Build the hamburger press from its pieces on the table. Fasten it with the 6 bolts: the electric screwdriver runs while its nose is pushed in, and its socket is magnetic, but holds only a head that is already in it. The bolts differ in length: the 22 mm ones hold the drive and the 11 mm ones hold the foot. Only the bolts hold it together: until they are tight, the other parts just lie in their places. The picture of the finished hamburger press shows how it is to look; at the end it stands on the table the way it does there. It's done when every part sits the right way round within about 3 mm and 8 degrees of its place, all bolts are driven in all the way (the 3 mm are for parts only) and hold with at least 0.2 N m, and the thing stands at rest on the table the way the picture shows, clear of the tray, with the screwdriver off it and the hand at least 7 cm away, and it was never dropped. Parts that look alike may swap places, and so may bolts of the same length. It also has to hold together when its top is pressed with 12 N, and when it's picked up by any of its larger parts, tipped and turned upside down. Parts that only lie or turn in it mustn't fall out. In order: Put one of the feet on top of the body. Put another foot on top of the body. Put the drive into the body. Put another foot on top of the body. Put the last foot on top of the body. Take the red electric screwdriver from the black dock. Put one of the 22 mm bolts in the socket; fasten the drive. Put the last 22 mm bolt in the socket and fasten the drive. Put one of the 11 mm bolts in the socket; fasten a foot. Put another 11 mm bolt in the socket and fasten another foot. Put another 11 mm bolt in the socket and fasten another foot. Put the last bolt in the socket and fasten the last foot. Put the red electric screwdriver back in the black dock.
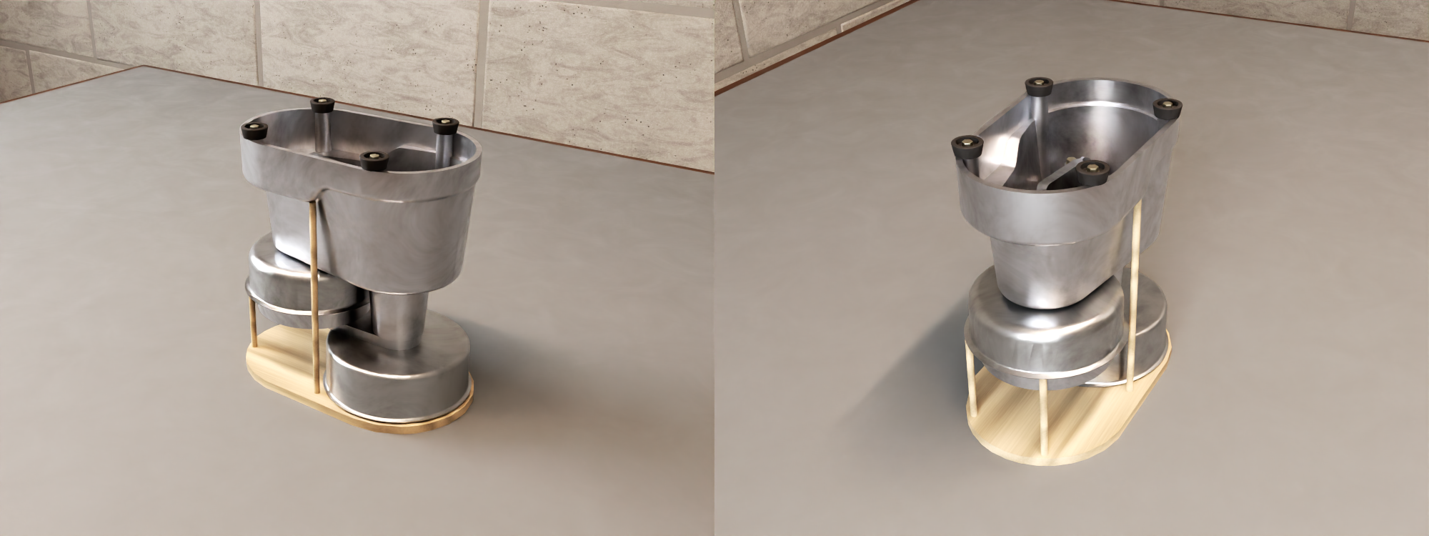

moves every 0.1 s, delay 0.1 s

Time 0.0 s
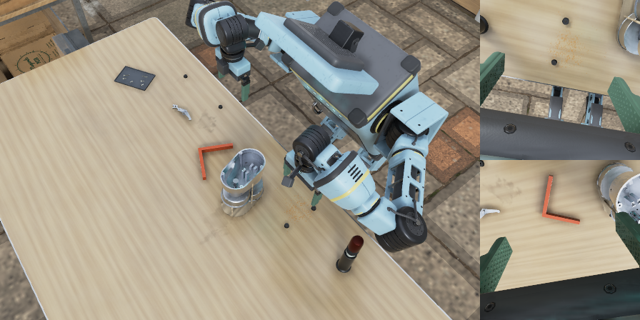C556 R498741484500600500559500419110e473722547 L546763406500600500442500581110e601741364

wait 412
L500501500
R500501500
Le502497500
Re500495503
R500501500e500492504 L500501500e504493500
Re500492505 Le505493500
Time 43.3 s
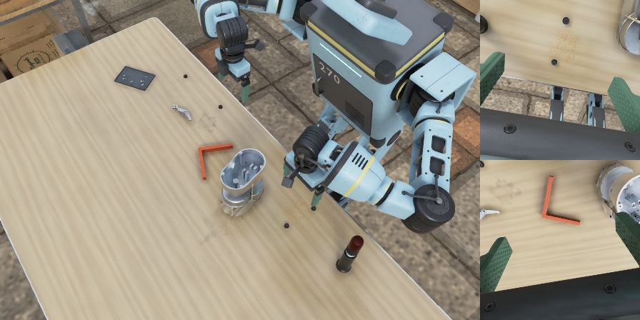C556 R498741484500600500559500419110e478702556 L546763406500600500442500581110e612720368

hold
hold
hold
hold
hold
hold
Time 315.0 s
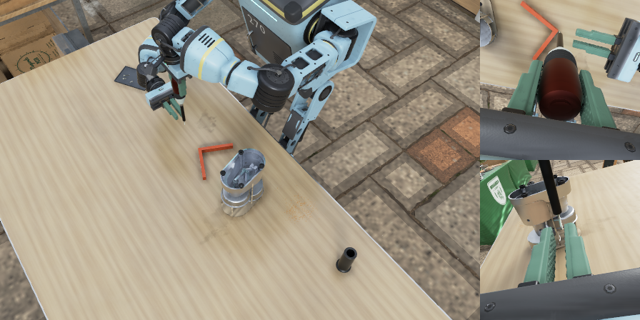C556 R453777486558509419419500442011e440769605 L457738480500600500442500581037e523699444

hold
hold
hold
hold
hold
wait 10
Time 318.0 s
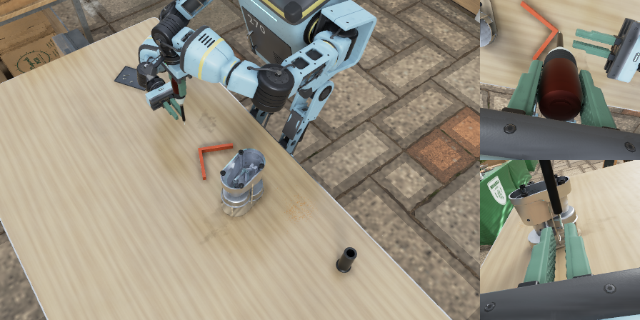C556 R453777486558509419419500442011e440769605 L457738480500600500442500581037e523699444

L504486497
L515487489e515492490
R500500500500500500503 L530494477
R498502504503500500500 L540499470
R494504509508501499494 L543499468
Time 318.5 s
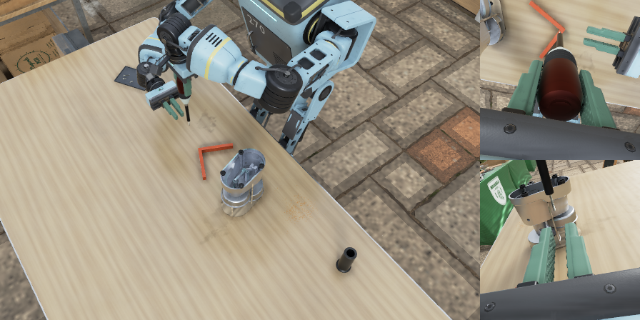C556 R452778486558509419419501442014e440769606 L466735473500600500442500581037e535698436

R485510520515502496500 L542499469e545503478
R477516532522503493500 L541499469
R473519539526505492500e481469530 L541499469
R472520541528507492500 L542500469
R471519542528509493500 L542499469
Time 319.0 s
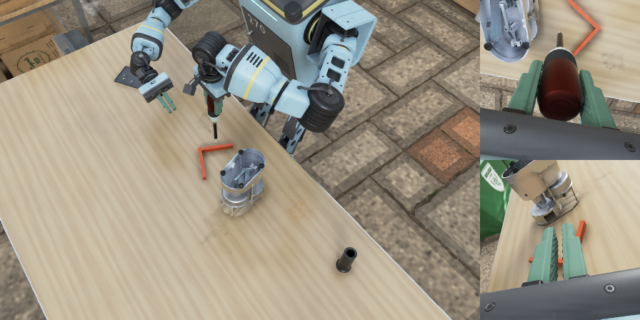C556 R444784499556529422417526450007e433759616 L486735457500600500442500581037e555700427

R470520543528511494500 L541499469
R470520543528512494500 L533506475
R470518542527513494500 L522516484
R470520543527515495500 L512520491e518507499
R469520543526516496500 L504518496
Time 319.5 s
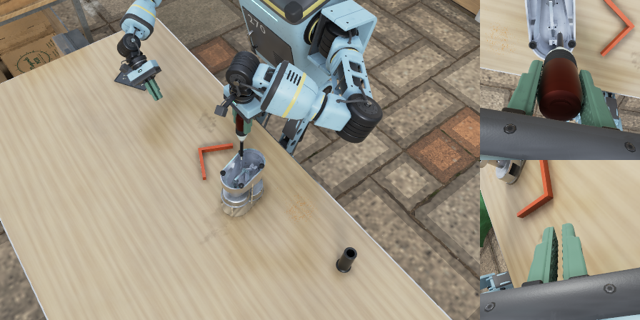C556 R426796525545563437417555495007e428742631 L506740441500600500442500581037e578706423

R469520543525517497500 L500511500
R469519543524519499500
R469519544524520500500
R469519544523521500500e499486507
R468519544522522502500
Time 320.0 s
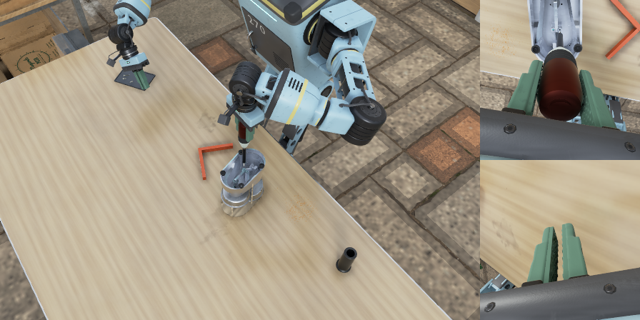C556 R409807549530586458428549549007e427734637 L506744441500600500442500581037e579707423

R469518544521522503500
R469518544520523504500
R468516544519524506500
R471515541517522507500
R473514538515520507500 L500499500
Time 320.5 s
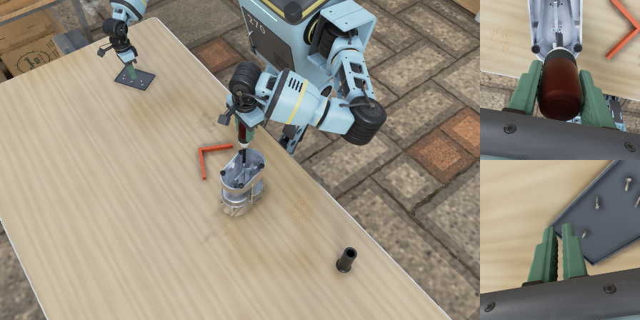C556 R394816572513598482453521586007e428732639 L506744441500600500442500581037e579707423

R479511529511516506500
R486507520507512505500
R492504511505507503500
R496502505
hold
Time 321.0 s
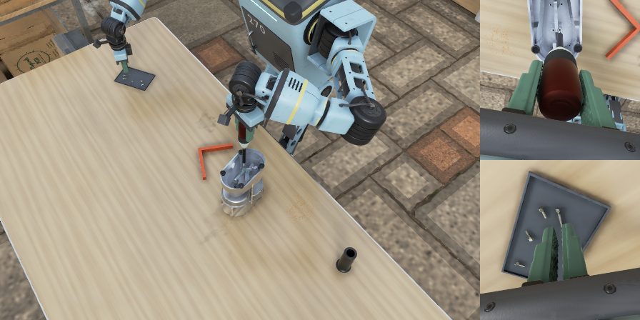C556 R384821586501600500478500598007e428732639 L506744441500600500442500581037e579707423

R500500500500500501500
hold
hold
hold
hold
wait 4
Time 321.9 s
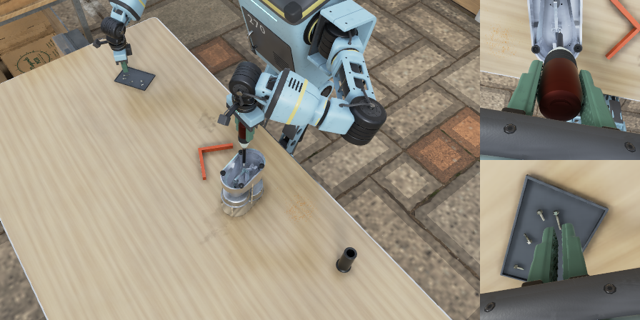C556 R384821586500600500478500598007e428732640 L506744441500600500442500581037e579707423

hold
hold
hold
hold
hold
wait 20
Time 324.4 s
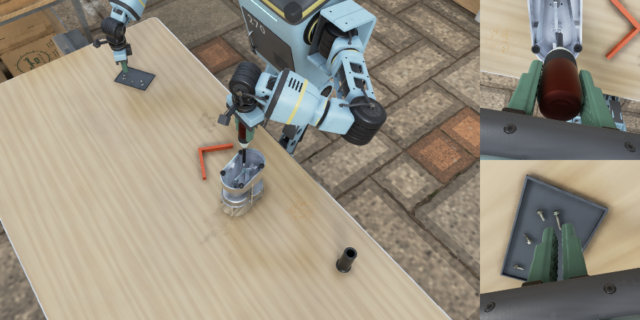C556 R384821586500600500478500598007e428732640 L506744441500600500442500581037e579707423

hold
hold
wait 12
L500501500
L500502500
L500503501
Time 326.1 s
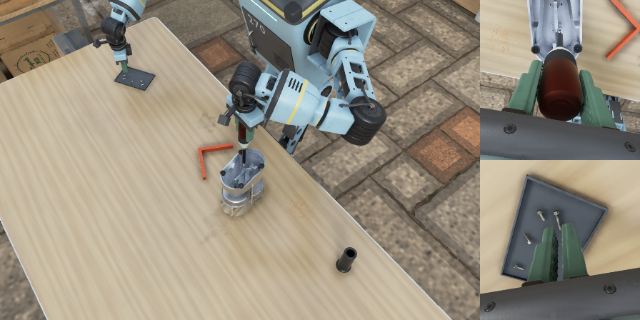C556 R384821586500600500478500598007e428732640 L506745441500600500442500581037e579707423

L500504501
L500504500
L500504500
L500504500
L501504500
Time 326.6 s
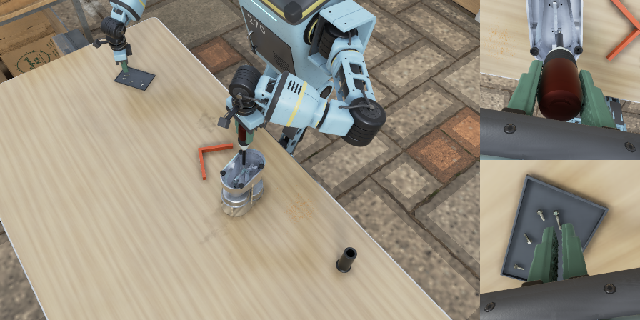C556 R384821586500600500478500598007e428732640 L506747441500600500442500581037e579708423

L501504500
L500504500
L500504500
L500504500
L500505500
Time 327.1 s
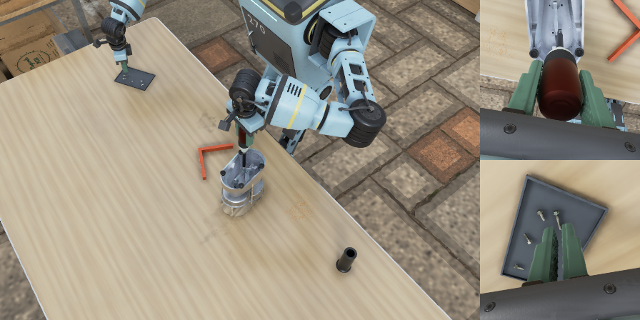C556 R384821586500600500478500598007e428732640 L506750441500600500442500581037e580709423

L500504501
L500503501
L500502500
L500502500
hold
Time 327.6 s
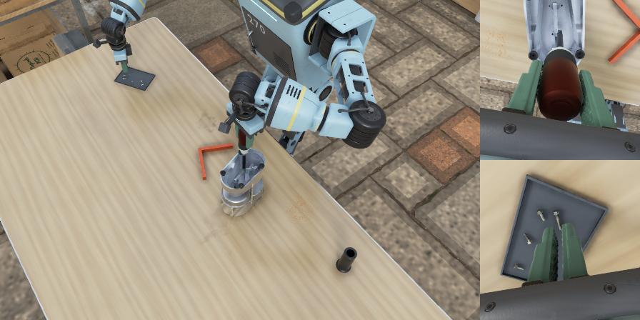C556 R384821586500600500478500598007e428732640 L506752441500600500442500581037e580710423

hold
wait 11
L500501500
L500503500
L500505500
L500506500
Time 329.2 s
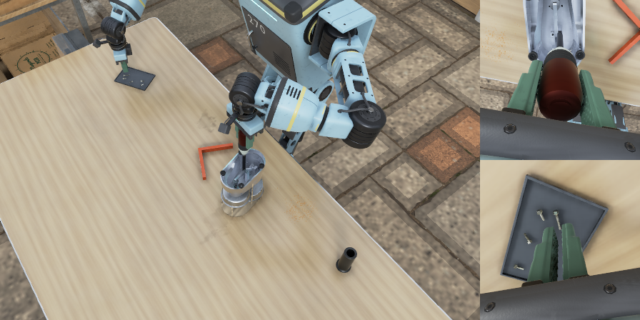C556 R384821586500600500478500598007e428732640 L506753441500600500442500581037e580710423

hold
hold
hold
L500504500
hold
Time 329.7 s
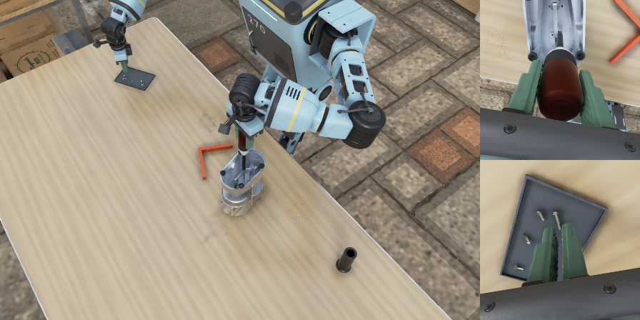C556 R384821586500600500478500598007e428732639 L506754441500600500442500581037e580711423

hold
L500504500
L500505500
hold
hold
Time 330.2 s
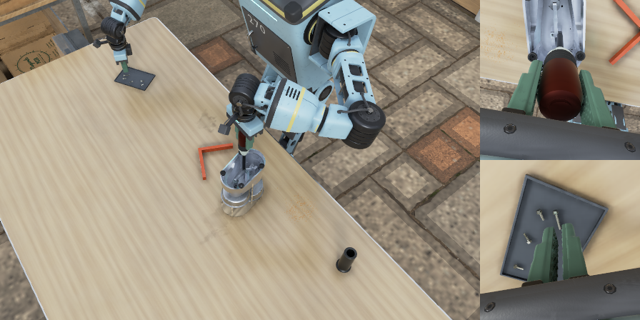C556 R384821586500600500478500598007e428732639 L506754441500600500442500581037e580711423

hold
hold
hold
hold
L500505500
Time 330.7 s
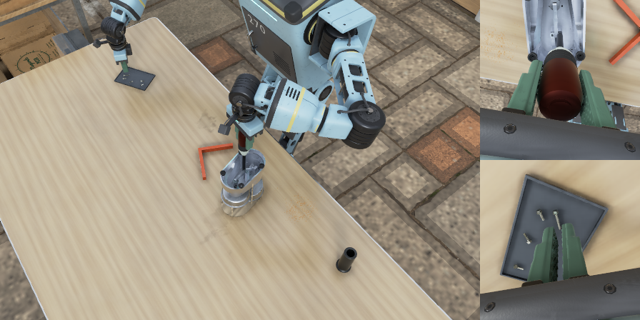C556 R384821586500600500478500598007e428732639 L506754441500600500442500581037e580711423

hold
hold
hold
hold
hold
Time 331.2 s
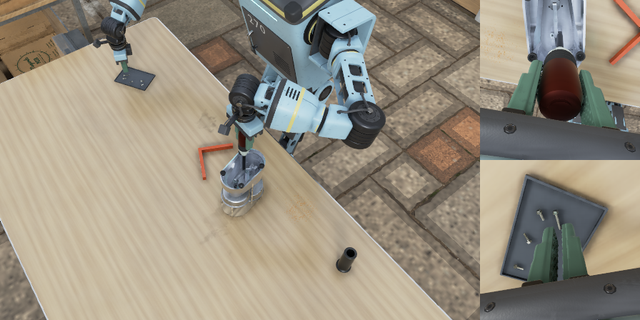C556 R384821586500600500478500598007e428732640 L506754441500600500442500581037e580711423

L501505500
hold
hold
hold
L500505500
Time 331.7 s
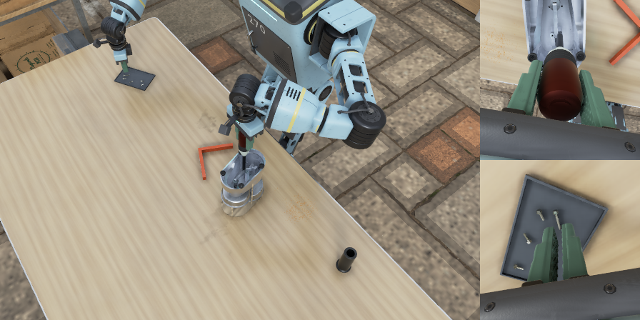C556 R384821586500600500478500598007e428732640 L506754441500600500442500581037e580711423

hold
hold
hold
hold
L500505500
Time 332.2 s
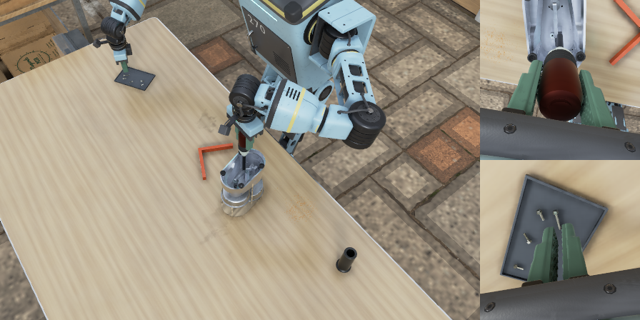C556 R384821586500600500478500598007e428732640 L506755441500600500442500581037e580711423

hold
hold
L500505500
hold
hold
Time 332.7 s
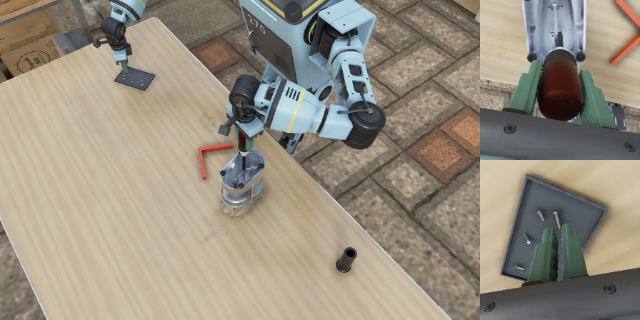C556 R384821586500600500478500598007e428732640 L506755441500600500442500581037e580711423

hold
L500505500
hold
hold
L500505500
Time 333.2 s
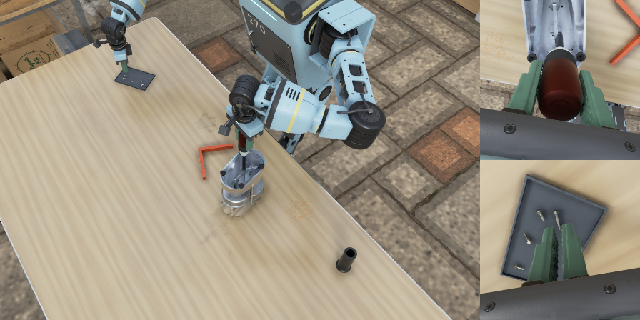C556 R384821586500600500478500598007e428732640 L506755441500600500442500581037e580711423

hold
hold
L500505500
hold
hold
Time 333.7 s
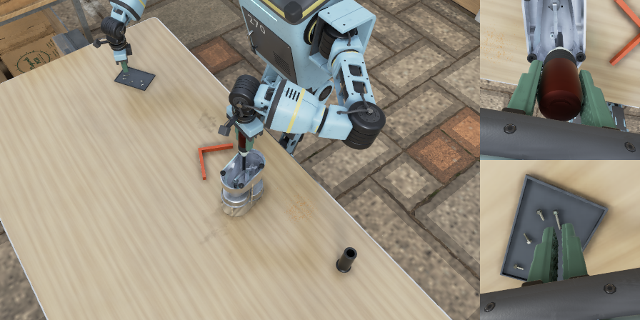C556 R384821586500600500478500598007e428732640 L506755441500600500442500581037e580711423

L500505500
hold
hold
L500505500
hold
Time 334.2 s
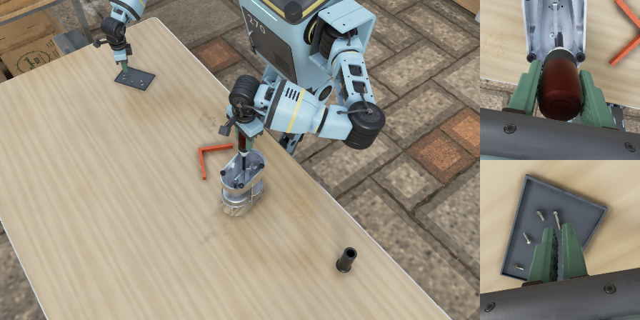C556 R384821586500600500478500598007e428732640 L506755441500600500442500581037e580711423

hold
hold
L500506500
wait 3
Le481586508
hold
hold
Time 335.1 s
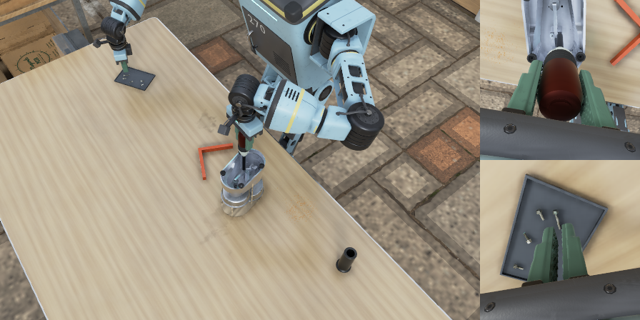C556 R384821586500600500478500598007e428732639 L505755442502600498444503583037e575721423

hold
L503505497
L501503499
L500501500e503495499
L500498500
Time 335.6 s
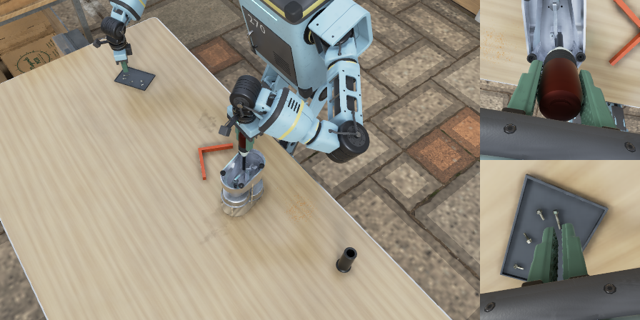C556 R384821586500600500478500598007e428732639 L506755441500600500442500581037e575731424

L500494500e502490498
L500487499e501485497
L501476500e500479497
L501470501e499474497
L500470500e499473497
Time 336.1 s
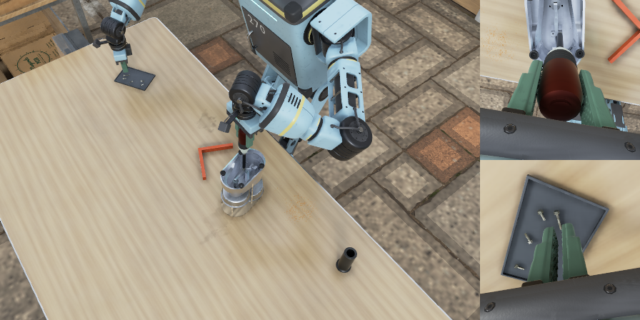C556 R384821586500600500478500598007e428732639 L506748441500600500442500581037e575722423

L499478500
L500487500e499488500
L500494500
hold
hold
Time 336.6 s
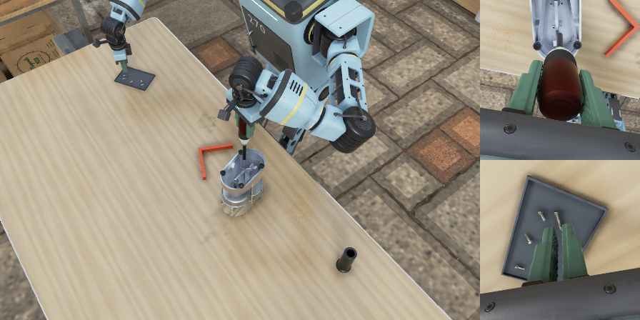C556 R384821586500600500478500598007e428732639 L506739441500600500442500581037e574716423

hold
hold
hold
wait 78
R500502500
R500509500
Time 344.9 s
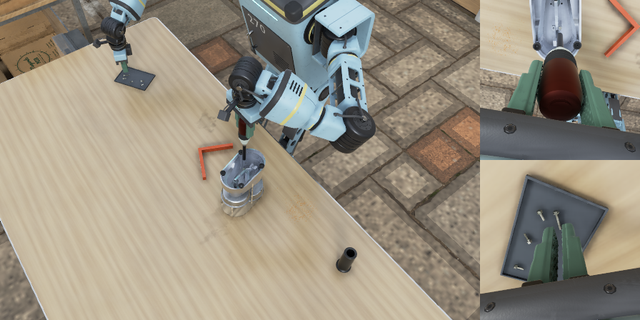C556 R384821586500600500478500598007e428732639 L506739441500600500442500581037e574716423

R500515500500499500500
R500516500
R500512500
R500508500
R500505500
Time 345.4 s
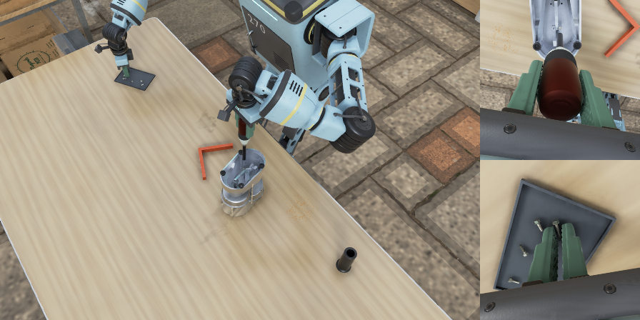C556 R384828586500600500477500597007e428735637 L506740441500600500442500581037e574716423

hold
hold
R500501500500500499497
hold
hold
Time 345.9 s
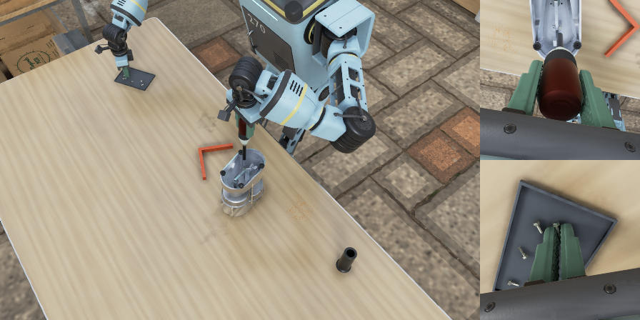C556 R384828586501600500477500597002e428735636 L506740441500600500442500581037e574716423

R500501500500500500497
hold
hold
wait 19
R500497501 L499495501
R500488501 L498487501e499488500
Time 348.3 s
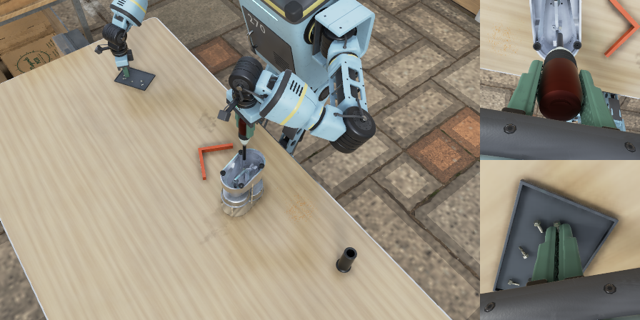C556 R384828586501600500477500597001e428735637 L506739441500600500442500581037e574716423

R500475499499499500500 L490484507e492480500
R503462496498498499500 L475489518e477476502
R510461489496493497500 L463496527e466474505
R519469473491486494500 L458497530e463470508
R528482461487480492500e498496498 L457499530e461474511
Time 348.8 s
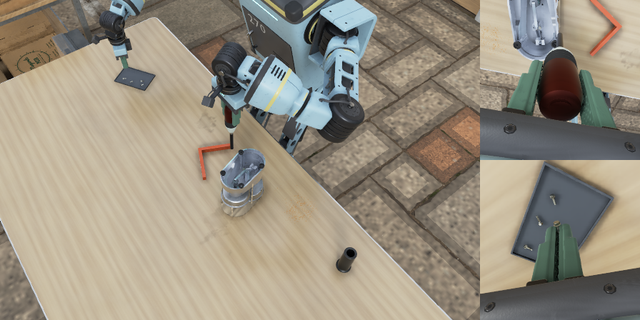C556 R387812582503600495470506595001e428729642 L494734450500600500442500581037e565706424

R532488455484477493500 L457499530
R532488453482477494500 L457497531
R534492455482477494500 L458500531e456494519
R533491455480478496500 L458499530
R532490455479479497500 L459498529
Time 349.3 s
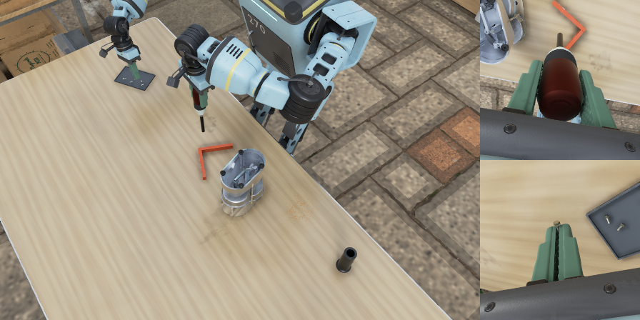C556 R406805555524591467433540563001e427731638 L469734468500600500442500581037e536697435

R532490455479479498500 L463500525
R532489455478480499500 L471500520
R533489455477481501500e500514486 L481499514
R533489456476482502500 L491499507
R532489455475483502500 L497499502
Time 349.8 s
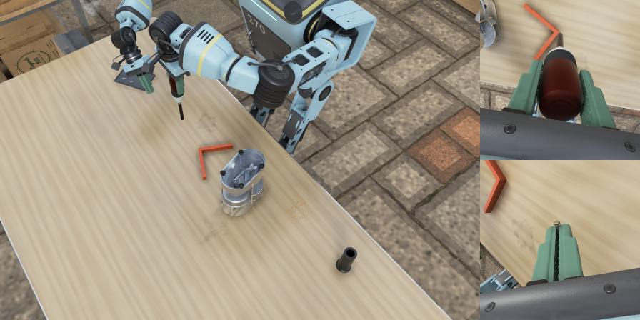C556 R421800532539575446419556518001e427738632 L455734478500600500442500581037e523696445

R531489456475485503500
R530488456474486505500 L500499500
R531489457474487505500
R532489457473488506500
R531488457472490507500 L500499500
